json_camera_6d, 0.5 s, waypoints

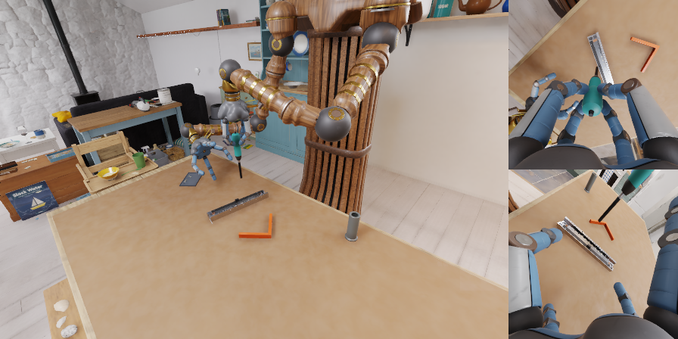R -195 -22 1259, 61 68 -40, -78 45 -43, 146, tips 0 -86 179, 146 0 158, 0 80 179, -145 0 158. L -76 -125 1061, 4 82 57, 83 30 -48, 29, tips 0 24 177, 24 -1 179, 0 -24 179, -24 1 176. Base. Camera 737, -7 -87 -49
{"right": {"position": [-0.195, -0.022, 1.259], "rotation": [0.119, -0.576, -0.809, -0.782, 0.448, -0.434], "gripper": 0.146, "thumb": [0.000, -0.086, 0.179], "index": [0.146, 0.000, 0.158], "middle": [0.000, 0.080, 0.179], "ring": [-0.145, 0.000, 0.158]}, "left": {"position": [-0.076, -0.125, 1.061], "rotation": [0.562, -0.492, 0.666, 0.826, 0.296, -0.479], "gripper": 0.029, "thumb": [0.000, 0.024, 0.177], "index": [0.024, -0.001, 0.179], "middle": [0.000, -0.024, 0.179], "ring": [-0.024, 0.001, 0.176]}, "base": [0.000, 0.000, 0.000]}

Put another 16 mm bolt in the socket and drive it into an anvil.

{"right": {"position": [-0.245, -0.026, 1.284], "rotation": [0.561, -0.493, -0.666, -0.643, 0.248, -0.725], "gripper": 0.115, "thumb": [0.000, -0.071, 0.179], "index": [0.146, 0.000, 0.158], "middle": [0.000, 0.062, 0.179], "ring": [-0.146, 0.000, 0.158]}, "left": {"position": [-0.147, -0.212, 1.027], "rotation": [0.561, -0.493, 0.664, 0.827, 0.299, -0.476], "gripper": 0.014, "thumb": [0.000, -0.007, 0.157], "index": [-0.018, -0.002, 0.148], "middle": [-0.001, 0.018, 0.148], "ring": [0.017, 0.001, 0.147]}, "base": [0.000, 0.000, 0.000]}
